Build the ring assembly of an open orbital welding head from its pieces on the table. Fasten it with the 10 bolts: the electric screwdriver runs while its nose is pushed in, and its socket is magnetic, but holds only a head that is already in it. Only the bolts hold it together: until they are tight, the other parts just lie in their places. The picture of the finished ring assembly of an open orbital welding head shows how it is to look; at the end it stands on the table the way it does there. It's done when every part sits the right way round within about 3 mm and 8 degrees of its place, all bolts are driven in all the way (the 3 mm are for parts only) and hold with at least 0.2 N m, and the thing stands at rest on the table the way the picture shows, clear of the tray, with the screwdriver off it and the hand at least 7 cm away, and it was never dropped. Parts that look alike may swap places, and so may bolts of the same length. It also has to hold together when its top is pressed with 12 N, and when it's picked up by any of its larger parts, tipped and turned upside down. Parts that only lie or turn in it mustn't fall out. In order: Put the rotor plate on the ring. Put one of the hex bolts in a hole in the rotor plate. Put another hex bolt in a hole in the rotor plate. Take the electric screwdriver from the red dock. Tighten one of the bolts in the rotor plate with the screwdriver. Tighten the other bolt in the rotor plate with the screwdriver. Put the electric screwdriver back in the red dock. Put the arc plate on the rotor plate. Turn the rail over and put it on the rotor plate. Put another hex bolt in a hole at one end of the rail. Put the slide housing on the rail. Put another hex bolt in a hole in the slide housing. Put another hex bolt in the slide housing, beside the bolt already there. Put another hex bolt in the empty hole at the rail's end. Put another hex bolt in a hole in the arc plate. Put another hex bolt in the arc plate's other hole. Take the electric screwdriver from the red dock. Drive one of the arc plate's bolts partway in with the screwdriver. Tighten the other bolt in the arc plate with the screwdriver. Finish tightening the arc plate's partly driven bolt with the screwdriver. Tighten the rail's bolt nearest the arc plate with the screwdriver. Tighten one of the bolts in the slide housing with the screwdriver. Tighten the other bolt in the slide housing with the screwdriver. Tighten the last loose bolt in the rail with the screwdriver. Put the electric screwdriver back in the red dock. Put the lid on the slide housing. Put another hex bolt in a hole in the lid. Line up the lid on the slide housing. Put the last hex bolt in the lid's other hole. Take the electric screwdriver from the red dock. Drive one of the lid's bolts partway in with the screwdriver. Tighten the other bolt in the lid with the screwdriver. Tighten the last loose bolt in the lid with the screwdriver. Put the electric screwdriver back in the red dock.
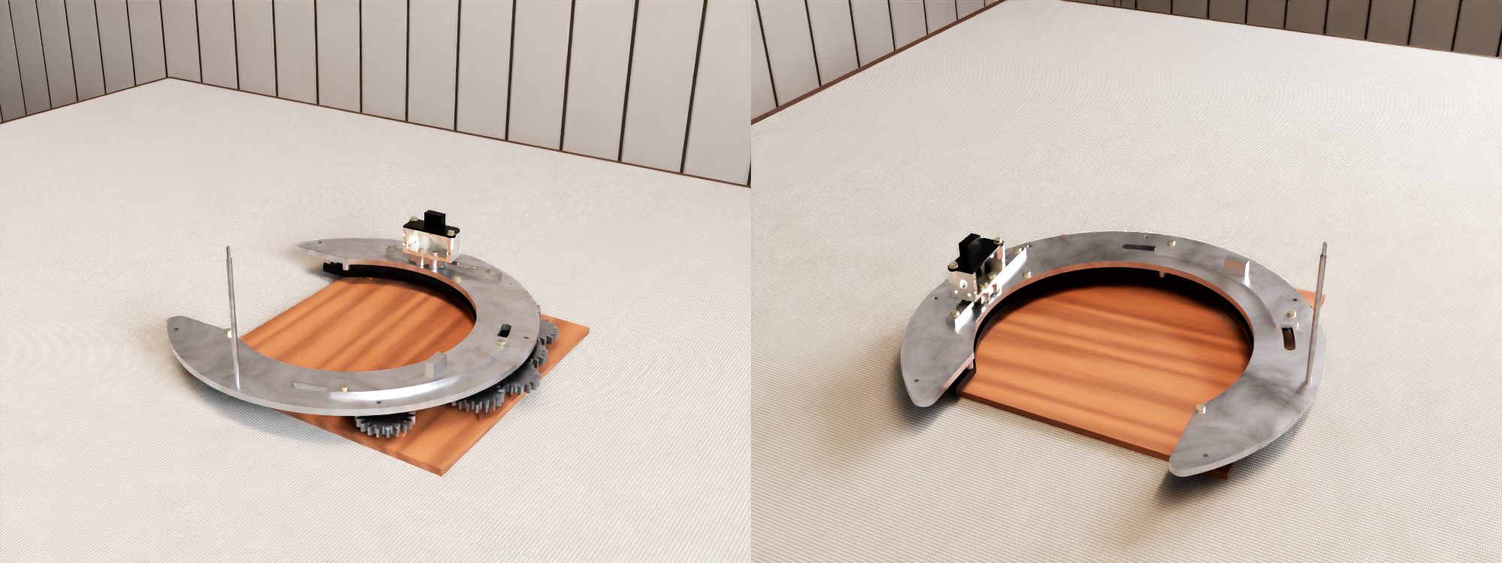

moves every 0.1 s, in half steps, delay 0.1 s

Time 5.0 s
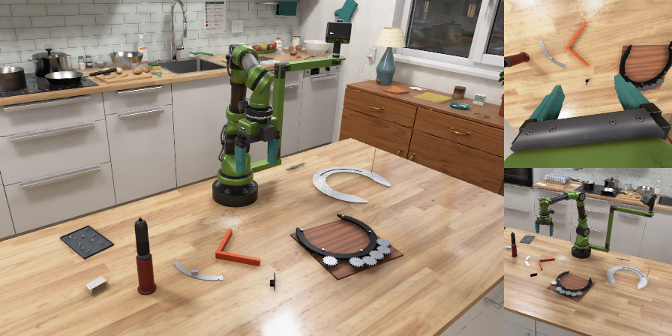C525 R505612497499600500579500561094e491554573

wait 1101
R500500500500500500474
R508504503500502500500
R519510508500504500500
R539516513500508500500
R557522518500512500500
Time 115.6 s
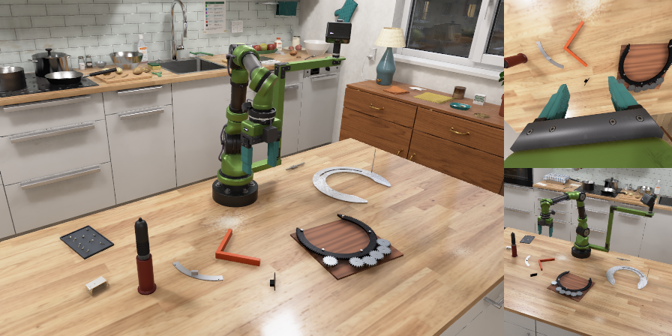C525 R508613498499600500581500559068e491554574

R574528526500516500500
R586530531500518500500
R590530533500518500500
R590532531500518500500
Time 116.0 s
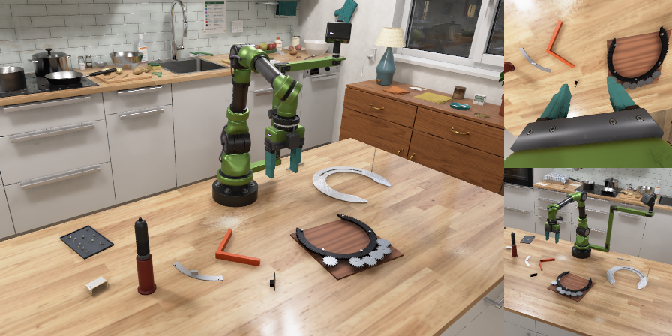C525 R525619504499600500587501549068e494554574

R585532539500518500500
R576532550500518498500
R568534559500518498500
R563532563500518500500
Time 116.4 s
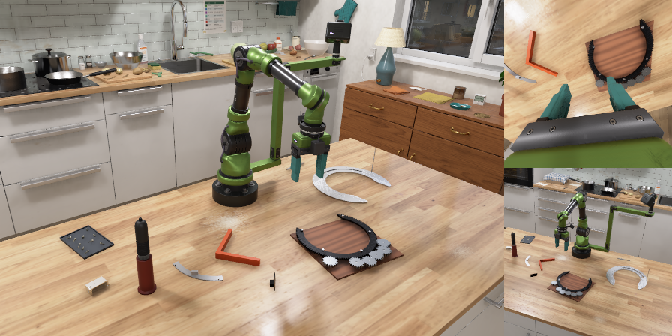C525 R543627513499600500593501536068e497555574

R563532565500518500500
R563532569500518498500
R561534571500518498500
R559534573500518500500
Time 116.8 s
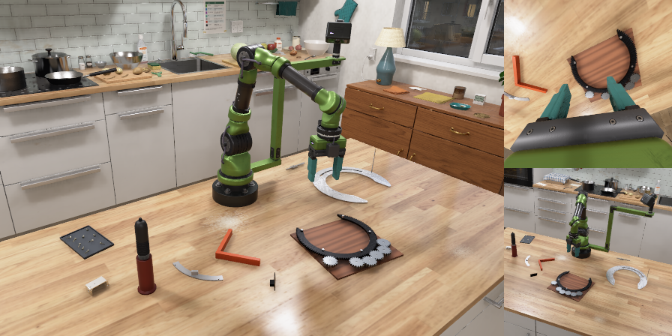C525 R557634528499600500597501523068e500555576

R556534575502520500500
R554534576502520500500
R548534580500518498500
R542534583500518498500
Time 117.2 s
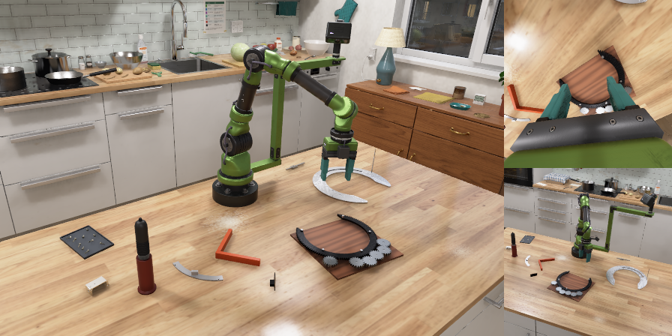C525 R570642545499600500600501509068e505556576

R536534585500518500500
R534532583500518500500
R528532582500518500500
R520532584500520500500
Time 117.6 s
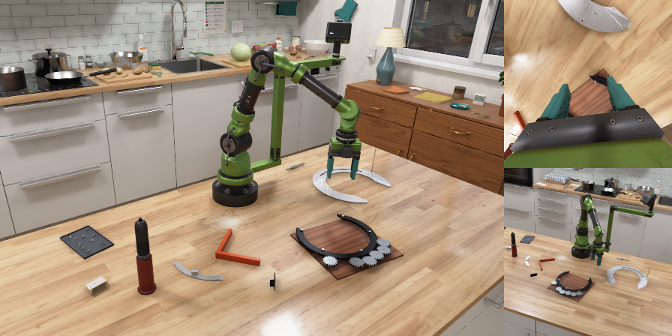C525 R578649563499600500600501495068e510557577

R517532588500518498500
R517534590500518498500
R515534591500518500500
R511530593502518500500
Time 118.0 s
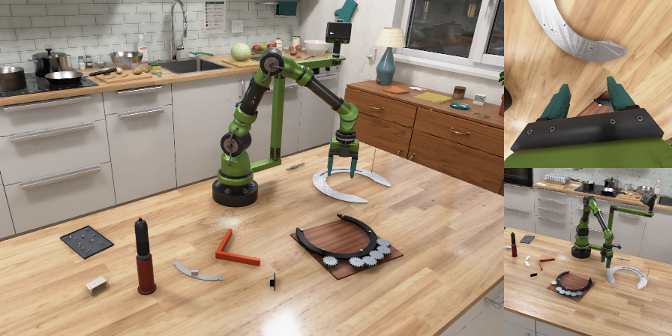C525 R582657583499600499598501481068e515558580

R505530595502518498500
R501534592500518498500
R497534590500518500500
R491532588502518500500
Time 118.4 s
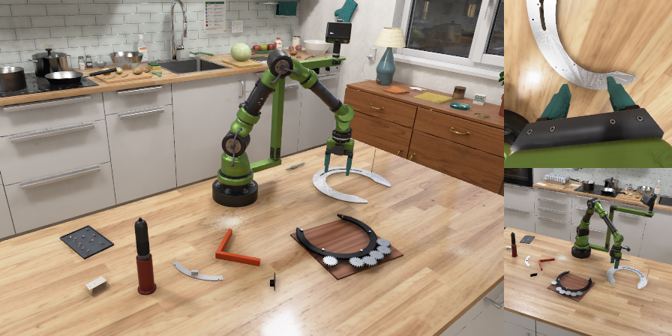C525 R583664604500600500595500468068e522560585

R487530587502518500500
R483530587500518500500
R482528581500516498500e524516524
R481524569500514498500e523516510
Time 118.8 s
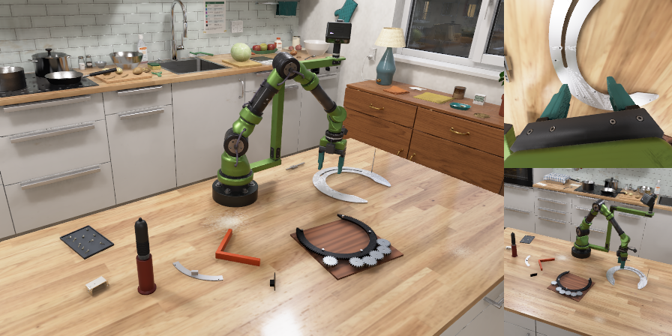C525 R580671623500600500590500456068e528564593

R484520553502512500500
R489520543502508500500e519514510
R492518527500506500500
R495516512
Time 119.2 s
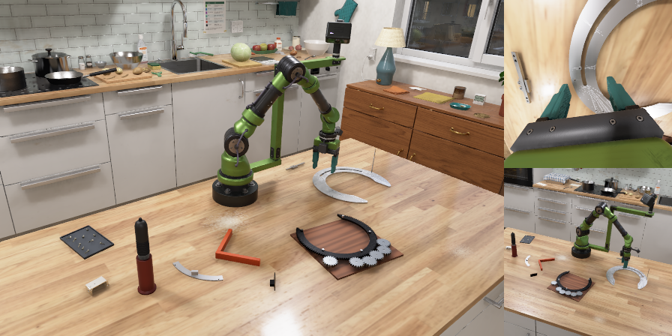C525 R577676635500600500586500449068e533567595

R498512504
hold
R500500500e505502492
hold
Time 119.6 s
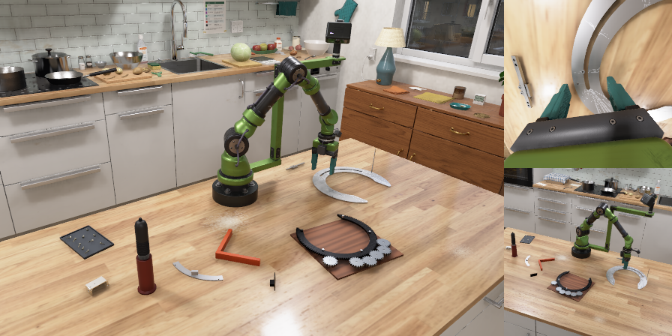C525 R577678635500600500586500448068e534568596

hold
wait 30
R500504500
R498510500
R498516500
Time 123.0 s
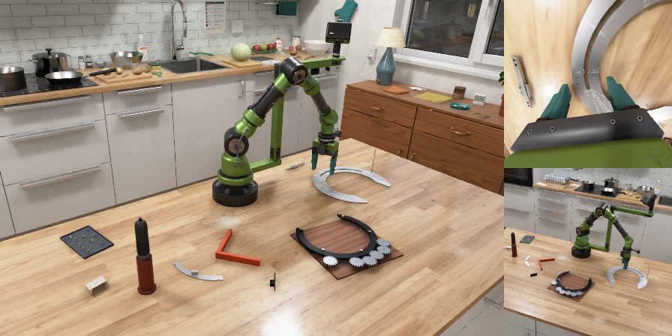C525 R577678635500600500585500448068e535569595

R496520500
R496522500
R498518500
R500512502
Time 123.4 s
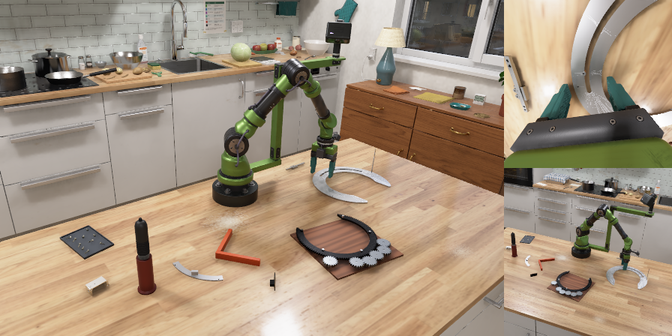C525 R576682635500600500585500448068e537570596

R500508502
R502504500
hold
hold
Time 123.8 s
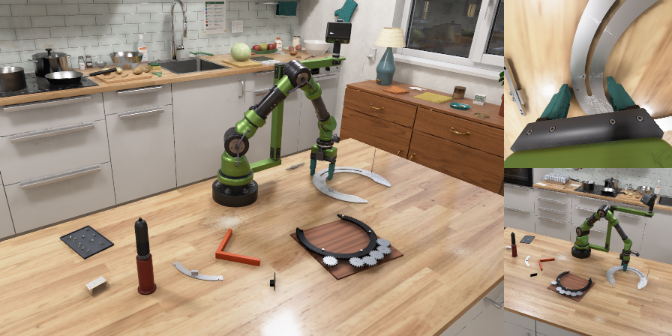C525 R576684636500600500586500448068e538571597

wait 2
R500500500500500500460
R500500500500500500460
R500500500500500500460
R500500500500500500460
R498500502500500500460
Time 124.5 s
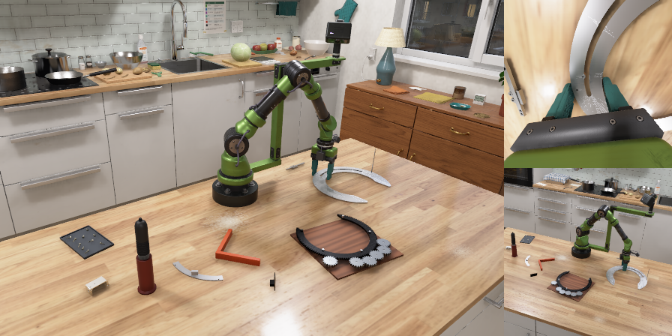C525 R576684635500600500586500448054e538571597

R498500502500500500490
R498500500500500500490
R498500500500500500490
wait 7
R500500500
hold
hold
hold
hold
hold
hold
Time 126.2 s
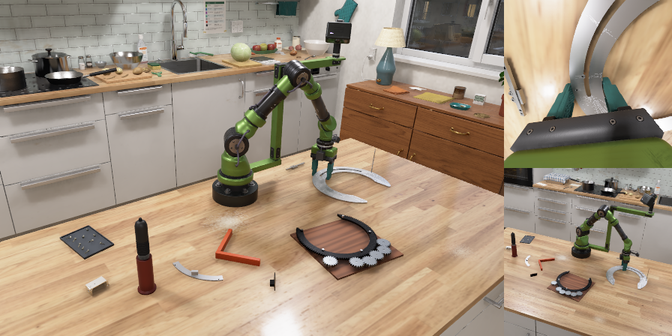C525 R576684635500600500586500448054e538571597

hold
hold
hold
hold
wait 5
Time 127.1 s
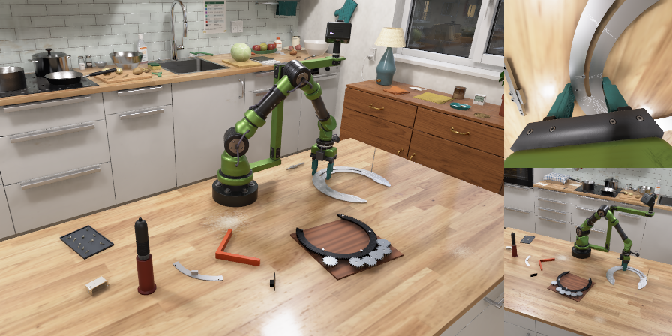C525 R576684635500600500586500448054e538571597

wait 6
R500494502
R500486502
R502470500
R502450500
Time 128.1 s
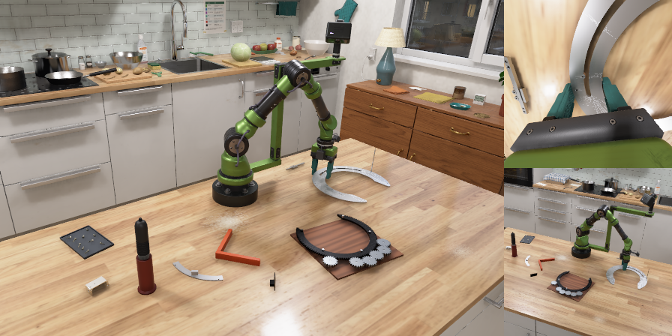C525 R576683636499600501586501448054e538571596

R502436494498496498500
R508436481498486498500
R515448467498476498500
R517462457500470498500
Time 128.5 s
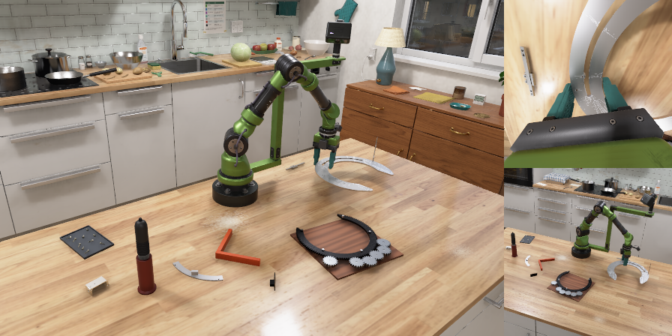C525 R577670633499600501589501455054e531566593

R520472451498466496500
R522476448498464496500
R520478447498462498500
R516482447498462498500
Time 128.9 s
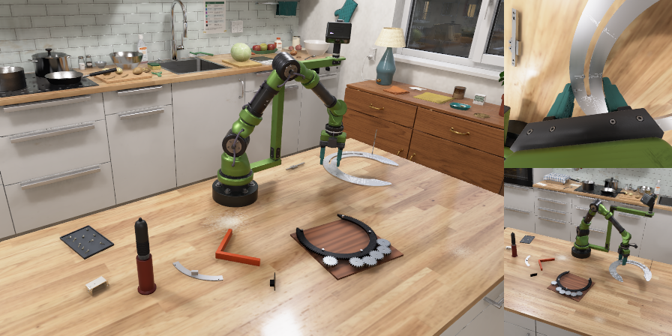C525 R581664622499600501598501481054e527563587

R514486447498464496500
R512488447498464496500
R512488445498464496500e490498471
R512490445498464496500
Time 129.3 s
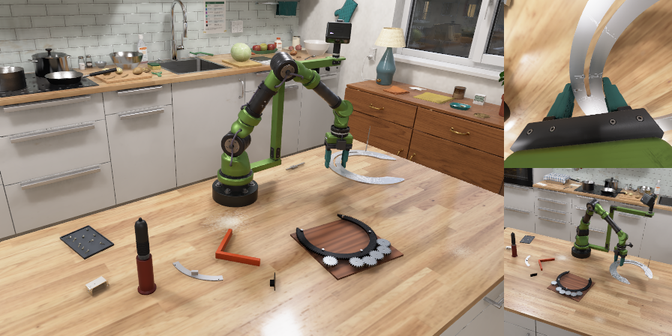C525 R583662610499600500599501511054e525562582

R510492447498464496500
R508494448498462496500
R506496446500464496500
R506496444500464496500
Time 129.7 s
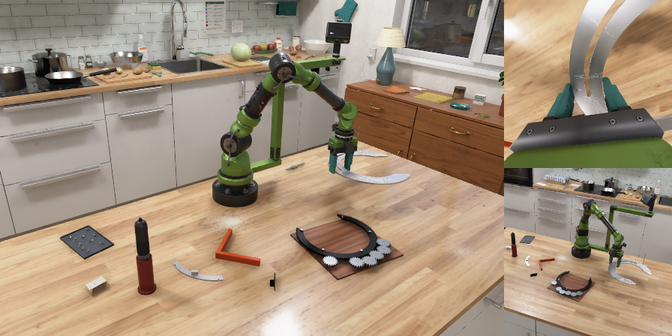C525 R585661598500600500592500540054e523562576

R506496442500464496500
R507496440500464498500
R505496438500466498500
R505498438500466498500
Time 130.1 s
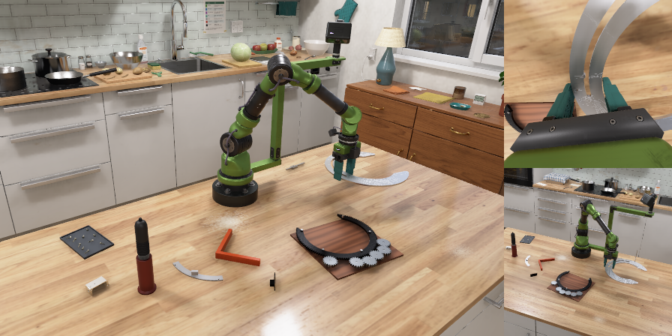C525 R586660585500600500577500564054e521563570

R507500438500464498500
R507500438502464498500
R507498438502466496500
R505496438500468496500
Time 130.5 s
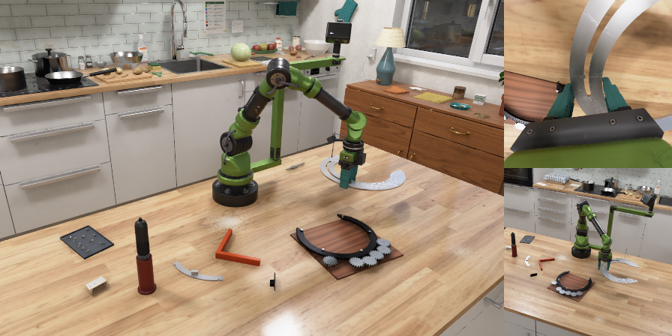C525 R587661571500600500555500583054e520564564

R503496436500468498500
R503498434502468498500
R503498434502468498500e495518460
R505496434500468498500
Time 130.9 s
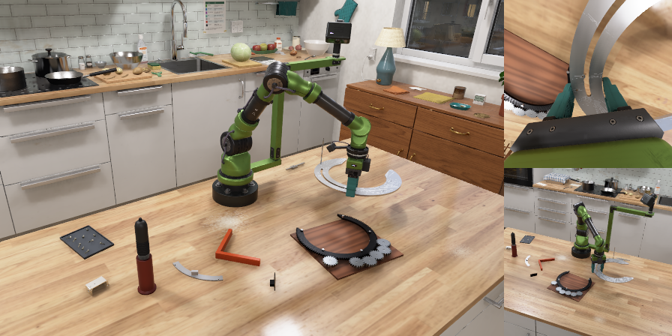C525 R588661556501600500532500595054e519566558

R505498434502468498500
R503498434502468500500
R505498432502468500500
R505500434502468498500
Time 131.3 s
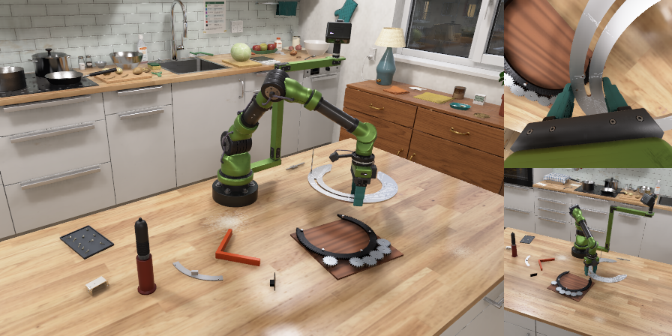C525 R588660542500600500506500600054e518570550

R505502434502468498500
R505504436502468500500
R505506438502468500500
R505508436502468498500
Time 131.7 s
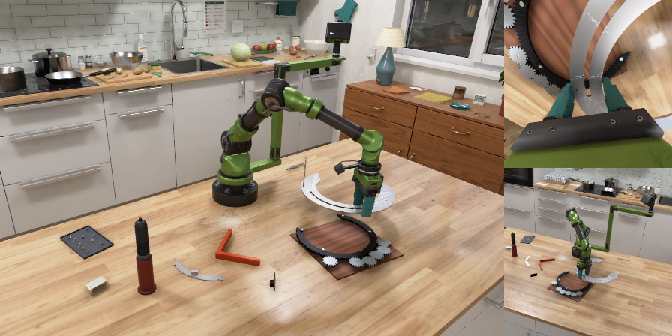C525 R589662527500600500479500598054e518575543

R505510436502466500500
R507510440502466500500
R508512442500466500500
R506514442500468500500
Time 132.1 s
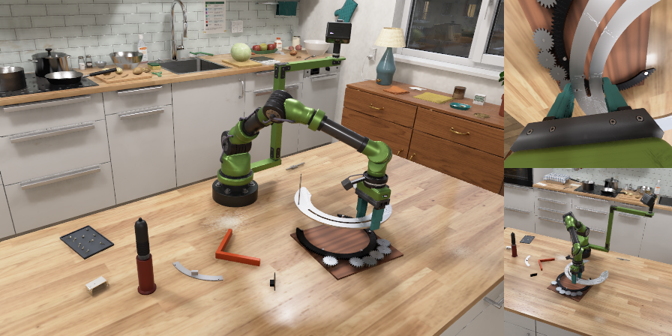C525 R591664513500600500454500589054e520582537

R506516450502470500500
R505516456502474500500
R505518466502480502500
R502520478502488502500
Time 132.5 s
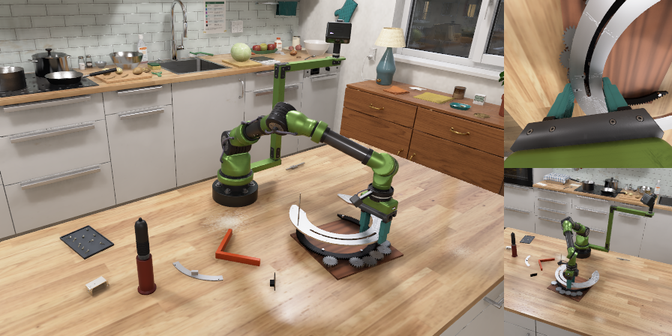C525 R592668502501600500435500576054e522590532

R501520486502492500500
R501516492
R500508500502500504500
R500502502504500504500
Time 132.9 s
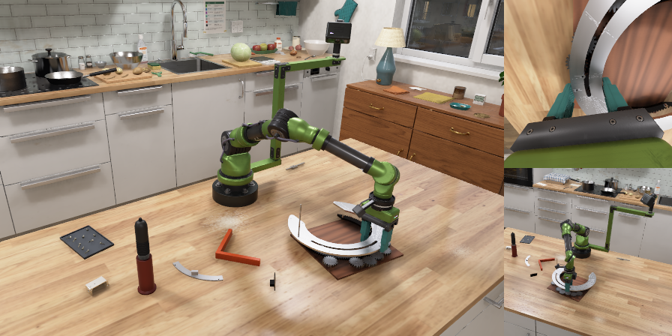C525 R592673499501600500431500572054e524594530

R498500502504500504500
R498498502
hold
hold
